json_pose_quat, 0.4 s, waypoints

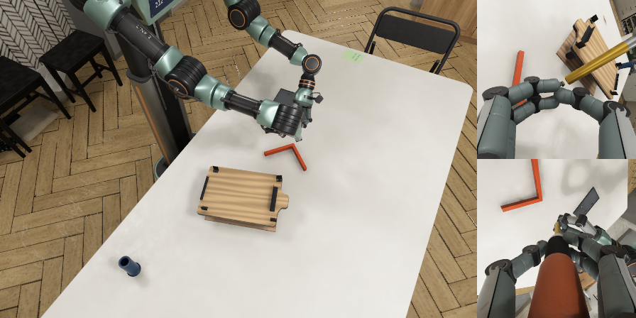R 601 -57 259, -11 60 -79, -67 54 50, 18, tips 0 -18 145, 12 16 146, -12 18 145. L 582 17 155, 16 -76 -63, -51 -61 60, 0, tips 0 6 128, 12 -4 130, -12 -3 130. Base. Camera 828 -720 1088, -32 45 -83, 86 52 -5
{"right": {"position": [0.601, -0.057, 0.259], "rotation": [0.068, -0.358, 0.876, 0.316], "gripper": 0.018, "thumb": [0.000, -0.018, 0.145], "index": [0.012, 0.016, 0.146], "middle": [-0.012, 0.018, 0.145]}, "left": {"position": [0.582, 0.017, 0.155], "rotation": [0.387, 0.879, -0.209, 0.182], "gripper": 0.000, "thumb": [0.000, 0.006, 0.128], "index": [0.012, -0.004, 0.130], "middle": [-0.012, -0.003, 0.130]}, "base": [0.000, 0.000, 0.000]}

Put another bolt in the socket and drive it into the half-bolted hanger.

{"right": {"position": [0.599, -0.054, 0.255], "rotation": [0.064, -0.356, 0.879, 0.311], "gripper": 0.003, "thumb": [0.000, 0.014, 0.128], "index": [0.012, -0.007, 0.135], "middle": [-0.012, -0.009, 0.132]}, "left": {"rotation": [0.385, 0.879, -0.213, 0.183], "gripper": 0.001, "thumb": [0.000, 0.004, 0.128], "index": [0.012, -0.003, 0.128], "middle": [-0.012, -0.002, 0.129]}}
